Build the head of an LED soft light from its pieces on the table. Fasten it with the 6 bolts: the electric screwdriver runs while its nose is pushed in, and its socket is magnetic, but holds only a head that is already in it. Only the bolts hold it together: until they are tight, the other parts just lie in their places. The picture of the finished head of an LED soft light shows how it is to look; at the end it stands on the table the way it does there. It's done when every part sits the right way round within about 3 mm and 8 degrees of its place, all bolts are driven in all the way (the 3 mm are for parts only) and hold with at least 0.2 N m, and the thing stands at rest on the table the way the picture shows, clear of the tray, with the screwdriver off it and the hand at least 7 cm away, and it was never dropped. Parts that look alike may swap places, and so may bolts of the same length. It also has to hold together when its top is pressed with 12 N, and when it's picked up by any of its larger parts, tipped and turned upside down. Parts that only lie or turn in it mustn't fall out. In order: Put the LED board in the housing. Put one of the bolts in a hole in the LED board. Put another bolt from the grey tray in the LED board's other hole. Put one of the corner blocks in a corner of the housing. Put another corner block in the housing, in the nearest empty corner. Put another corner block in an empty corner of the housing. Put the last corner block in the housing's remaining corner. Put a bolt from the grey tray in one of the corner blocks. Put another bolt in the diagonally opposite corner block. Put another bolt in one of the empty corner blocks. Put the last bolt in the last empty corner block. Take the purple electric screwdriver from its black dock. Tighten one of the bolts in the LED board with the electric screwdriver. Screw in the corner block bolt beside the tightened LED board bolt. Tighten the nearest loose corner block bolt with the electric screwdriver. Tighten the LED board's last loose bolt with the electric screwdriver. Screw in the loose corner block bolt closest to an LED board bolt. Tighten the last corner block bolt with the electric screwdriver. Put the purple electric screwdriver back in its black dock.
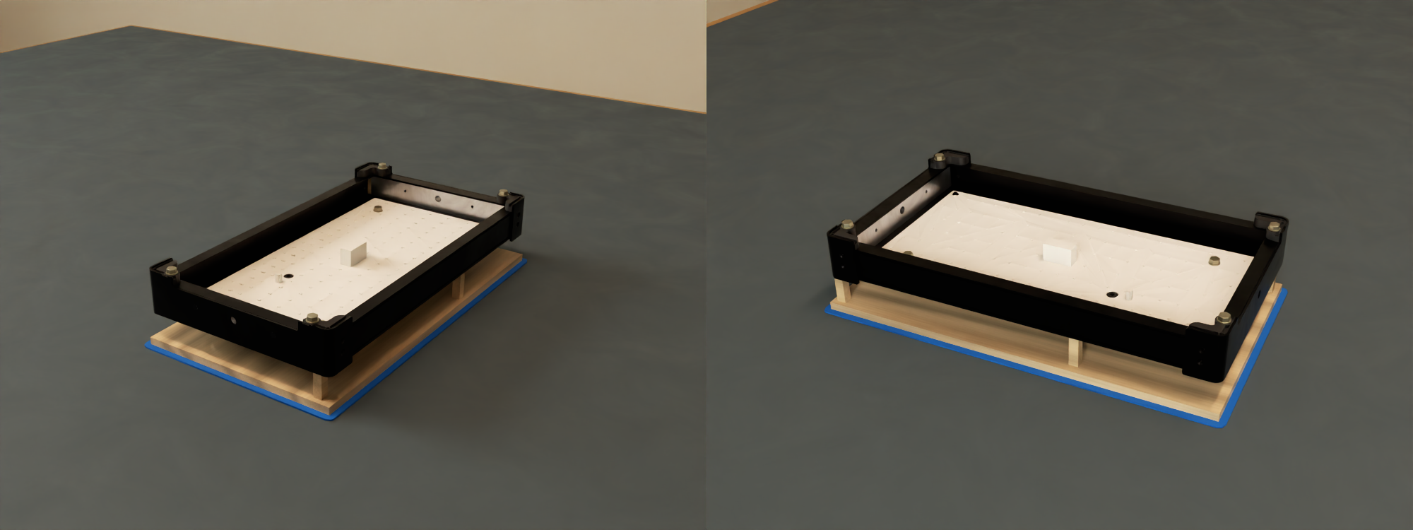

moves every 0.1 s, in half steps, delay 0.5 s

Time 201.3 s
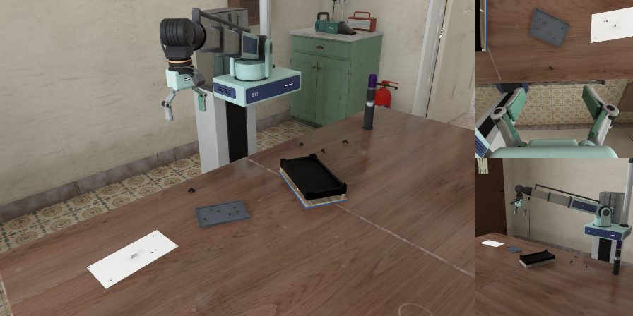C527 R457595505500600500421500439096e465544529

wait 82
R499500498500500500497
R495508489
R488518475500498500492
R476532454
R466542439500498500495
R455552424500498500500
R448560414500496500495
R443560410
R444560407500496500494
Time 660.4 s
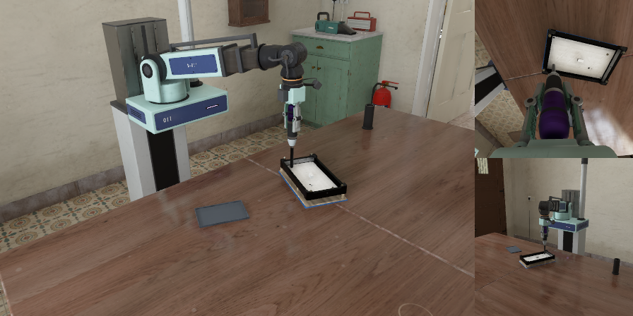C527 R537620539501600500547499412032e517567553

hold
R500506500
hold
hold
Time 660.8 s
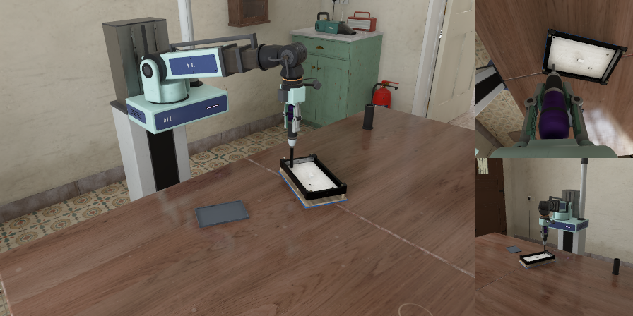C527 R537620539501600500547499412032e517567553

hold
hold
hold
hold
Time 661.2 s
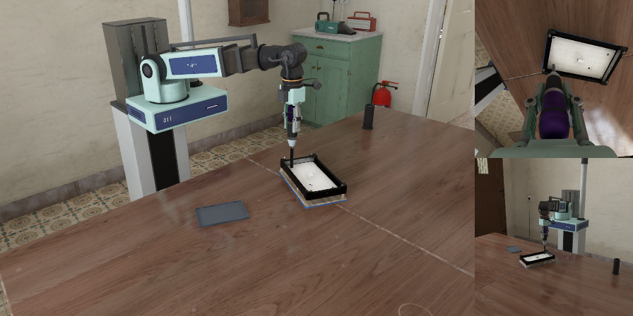C527 R537621539501600500547499412032e517567553

hold
hold
hold
hold
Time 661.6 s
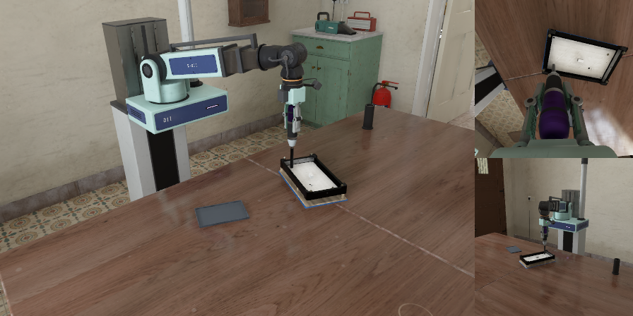C527 R537621539501600500547499412032e517567553

R500508500
hold
hold
hold
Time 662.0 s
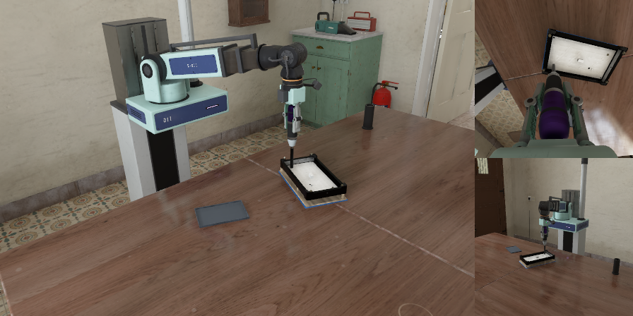C527 R537621539501600500547499412032e517567553

hold
hold
hold
hold
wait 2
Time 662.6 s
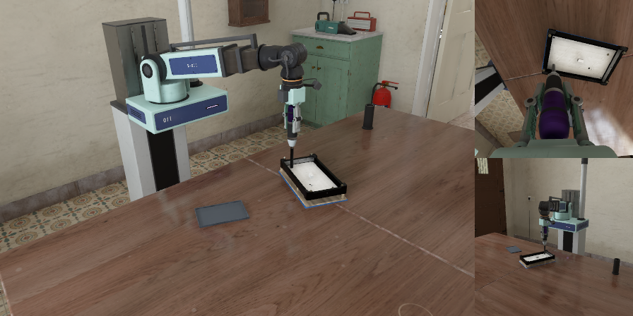C527 R537621539501600500547499412032e517567553

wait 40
R499504498
R499496498
R498484501
R496468506
R492452515
R488440526
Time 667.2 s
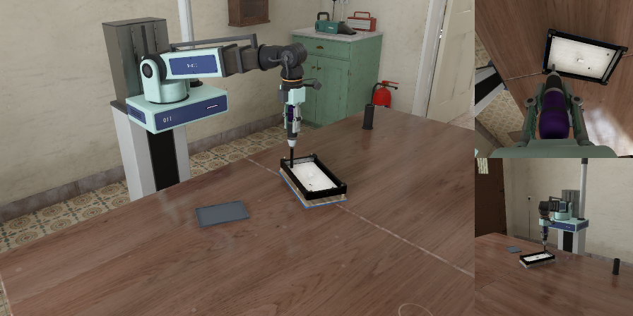C527 R537621539501600500547499412032e517567553

R487442533
R489456532
R490470525
R494484514
